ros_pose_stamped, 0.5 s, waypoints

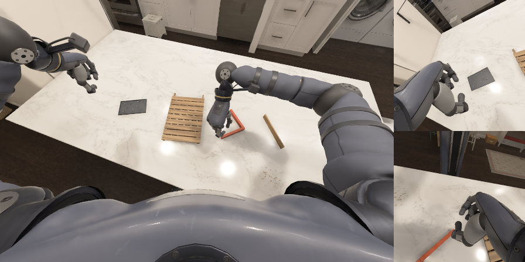R 367 -128 111, -12 -37 -92, -79 60 -13, 7, tips 17 30 105, 18 62 106, 6 44 71, -10 40 64, -21 39 57. L 469 331 273, 0 0 -100, -98 -21 0, 18, tips 17 -24 106, 17 -70 108, 6 -44 74, -10 -40 66, -22 -39 59. Base. Camera 114 -1 596, 47 -1 -89, -2 -100 0
right_pose: {position: {x: 0.3667, y: -0.1276, z: 0.1112}, orientation: {x: 0.424, y: -0.884, z: 0.142, w: 0.137}}
right_gripper: {position: 0.0073}
right_thumb: {thumb_x: 0.0175, thumb_y: 0.0305, thumb_z: 0.1055}
right_index: {index_x: 0.0183, index_y: 0.0618, index_z: 0.1063}
right_middle: {middle_x: 0.0061, middle_y: 0.0439, middle_z: 0.0714}
right_ring: {ring_x: -0.0102, ring_y: 0.0401, ring_z: 0.0638}
right_little: {little_x: -0.0213, little_y: 0.0395, little_z: 0.0573}
left_pose: {position: {x: 0.4692, y: 0.3310, z: 0.2733}, orientation: {x: 0.776, y: -0.630, z: 0.001, w: 0.001}}
left_gripper: {position: 0.0177}
left_thumb: {thumb_x: 0.0170, thumb_y: -0.0239, thumb_z: 0.1062}
left_index: {index_x: 0.0170, index_y: -0.0695, index_z: 0.1076}
left_middle: {middle_x: 0.0063, middle_y: -0.0438, middle_z: 0.0739}
left_ring: {ring_x: -0.0101, ring_y: -0.0403, ring_z: 0.0662}
left_little: {little_x: -0.0216, little_y: -0.0392, little_z: 0.0593}
base: {forward: 0.0000, left: 0.0000, turn_left: 0.000}

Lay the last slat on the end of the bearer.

right_pose: {position: {x: 0.3688, y: -0.1305, z: 0.1087}, orientation: {x: 0.415, y: -0.890, z: 0.131, w: 0.138}}
right_gripper: {position: 0.0100}
right_thumb: {thumb_x: 0.0174, thumb_y: 0.0296, thumb_z: 0.1066}
right_index: {index_x: 0.0180, index_y: 0.0648, index_z: 0.1075}
right_middle: {middle_x: 0.0061, middle_y: 0.0439, middle_z: 0.0734}
right_ring: {ring_x: -0.0102, ring_y: 0.0401, ring_z: 0.0659}
right_little: {little_x: -0.0212, little_y: 0.0395, little_z: 0.0589}
left_pose: {position: {x: 0.4698, y: 0.3306, z: 0.2733}, orientation: {x: 0.776, y: -0.630, z: 0.000, w: 0.000}}
left_gripper: {position: 0.0174}
left_thumb: {thumb_x: 0.0170, thumb_y: -0.0240, thumb_z: 0.1061}
left_index: {index_x: 0.0174, index_y: -0.0692, index_z: 0.1076}
left_middle: {middle_x: 0.0063, middle_y: -0.0439, middle_z: 0.0737}
left_ring: {ring_x: -0.0102, ring_y: -0.0402, ring_z: 0.0653}
left_little: {little_x: -0.0215, little_y: -0.0392, little_z: 0.0593}
